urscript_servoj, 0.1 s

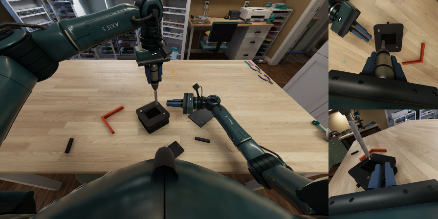R joints 29 20 -28 77 -76 61 -73, 531 -24 860, 18 97 -17, 98 -19 -6, 10. L joints 98 16 -83 77 -85 100 -98, 505 40 1020, 0 -1 -100, -34 94 -1, 33. Torso joints 355. Base. Head 0 48. Camera 108 0 1281, 67 0 -74, 0 -100 0
servoj([0.5124, 0.3434, -0.4879, 1.3495, -1.3191, 1.0598, -1.2806]) # right
rq_move(232) # right
servoj([1.7031, 0.2746, -1.4489, 1.3517, -1.4797, 1.7460, -1.7019]) # left
rq_move(179) # left
set_torso([0.355])
set_base([0.000, 0.000, 0.0000])
set_head([0.0017, 0.8391])

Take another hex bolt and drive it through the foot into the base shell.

servoj([0.5577, 0.4528, -0.5612, 1.4471, -1.4045, 1.0492, -0.9060]) # right
rq_move(237) # right
servoj([1.6925, 0.3785, -1.4345, 1.5528, -1.4547, 1.7503, -1.6018]) # left
rq_move(255) # left
set_base([0.000, 0.000, 0.0002])
set_head([0.0027, 0.8389])
